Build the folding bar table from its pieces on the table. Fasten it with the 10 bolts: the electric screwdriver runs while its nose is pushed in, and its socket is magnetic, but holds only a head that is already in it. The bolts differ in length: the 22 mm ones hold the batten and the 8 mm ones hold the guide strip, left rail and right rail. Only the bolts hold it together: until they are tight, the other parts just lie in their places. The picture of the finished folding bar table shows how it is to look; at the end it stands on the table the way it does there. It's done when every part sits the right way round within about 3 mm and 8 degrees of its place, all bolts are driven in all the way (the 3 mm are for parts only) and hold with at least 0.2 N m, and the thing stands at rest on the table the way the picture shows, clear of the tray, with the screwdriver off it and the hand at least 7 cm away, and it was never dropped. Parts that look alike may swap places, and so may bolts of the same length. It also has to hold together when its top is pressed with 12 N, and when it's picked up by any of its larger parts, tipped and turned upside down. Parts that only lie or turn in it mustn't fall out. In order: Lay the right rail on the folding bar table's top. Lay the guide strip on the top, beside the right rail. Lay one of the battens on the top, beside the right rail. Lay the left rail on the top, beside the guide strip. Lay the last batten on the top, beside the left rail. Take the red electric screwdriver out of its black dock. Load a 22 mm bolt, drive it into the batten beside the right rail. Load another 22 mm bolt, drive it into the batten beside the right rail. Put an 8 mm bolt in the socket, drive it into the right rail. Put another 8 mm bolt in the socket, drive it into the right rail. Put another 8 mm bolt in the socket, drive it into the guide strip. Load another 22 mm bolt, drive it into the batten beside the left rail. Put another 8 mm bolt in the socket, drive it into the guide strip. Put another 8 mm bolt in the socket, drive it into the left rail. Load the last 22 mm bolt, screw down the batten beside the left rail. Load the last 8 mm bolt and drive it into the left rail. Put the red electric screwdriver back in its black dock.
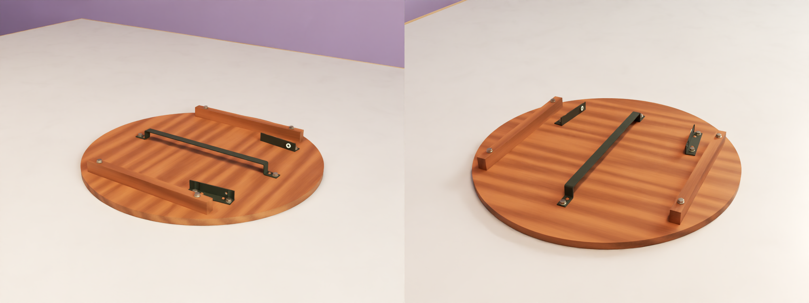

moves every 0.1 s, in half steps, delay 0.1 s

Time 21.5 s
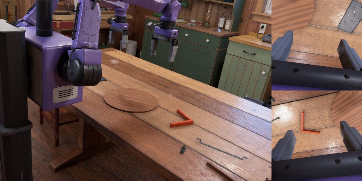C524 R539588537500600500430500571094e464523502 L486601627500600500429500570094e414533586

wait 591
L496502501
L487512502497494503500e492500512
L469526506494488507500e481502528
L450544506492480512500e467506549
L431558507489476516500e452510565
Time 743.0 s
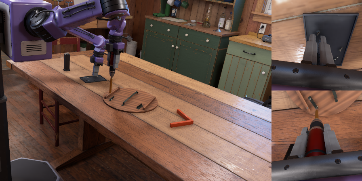C524 R484618580500600500575500434031e483532501 L453664665490599496540500408008e378583672

L498514501
L500510500500502500500
hold
L500502500
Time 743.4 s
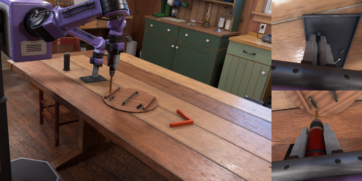C524 R484618580500600500575500434031e483532501 L453666665491599496538500408008e378584672

hold
hold
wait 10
L498500499500500500497
Le498508499
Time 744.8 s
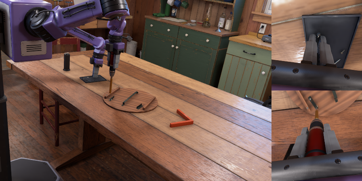C524 R484618580500600500575500434031e483532501 L452666665490599496538500408002e378584672

hold
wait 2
L500500500
hold
hold
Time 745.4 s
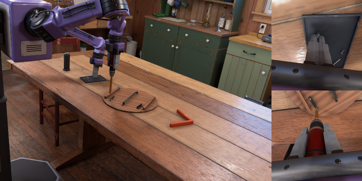C524 R484617580500600500575500434031e483533501 L452666665490599496538500408002e378585672

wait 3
L500500500500500500497
hold
hold
L500500500500500500505
hold
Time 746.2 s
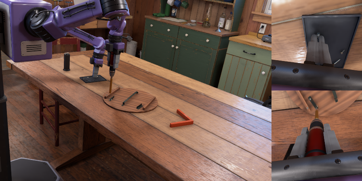C524 R484618580500600500575500434031e483533501 L453666665490599496538500408002e378585671

hold
hold
hold
hold
hold
L498500499
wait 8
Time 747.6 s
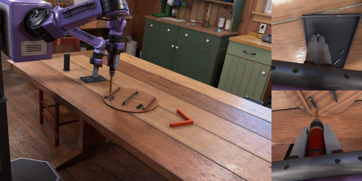C524 R484618580500600500575500434031e483533501 L452666665490599496538500408002e378585672

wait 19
R499496502500502500500 L500498500
R492490514500504500500 L501478498500498500500
R485478531500506500500 L501458498500494500500
R474464555500508500500 L502452492496472501500
R466454575500512500500 L504464485491448504500
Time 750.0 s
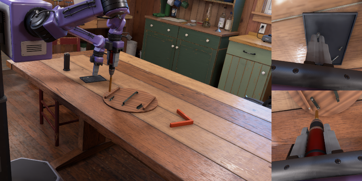C524 R483615584500600500573500431031e483530506 L453661665491599495543500410002e377582673

R459450590500516500500 L506478479486430504500e499494502
R454454599500516500500 L509486476484422506500
R452464601502516501500 L509490476483418508500
R451472598502516499500e476480595 L509492476485418510500
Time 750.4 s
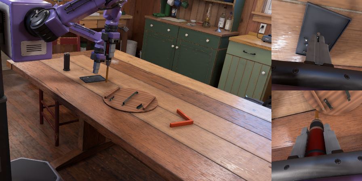C524 R475607600500600499566499425031e480522522 L454658661492598483577495437002e378581673

R455480591502516499500 L507490475484420512500
R459484582502514501500 L508490473483420516500e499500502
R468488566502512501500 L508490473482420518500
R477490550502510501500 L510490474481422522500
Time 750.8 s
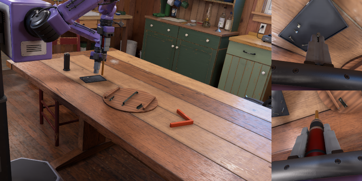C524 R468605614500600500559500420031e475521536 L456657657495595470598499480002e378580674

R488494528 L509490476481422524500
R494496513 L509490476480424525500e502500499
L510490474481424528500
L507492475481426530500
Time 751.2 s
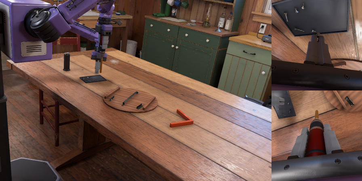C524 R467604618500600500557500418031e474521539 L458655653498591458596514525002e378580673

L507492475480426534500
L507494475477428535500e504506495
L510492474477428537500
L509494476476430539500
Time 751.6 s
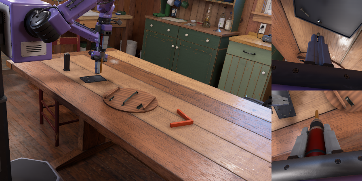C524 R467604618500600500557500418031e474521539 L459654649501585447572537559002e379580673

L507492475478432541500
L507492477477434543500
L507490475476436545500
L507490475473438548500e506510493
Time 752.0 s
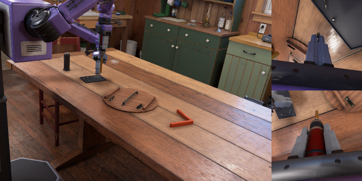C524 R467604618500600500557500418031e474521539 L460653644503577437532559574002e380580672

L509492476473438550500
L509494476472440552500
L509494476474442553500
L507496475474444555500
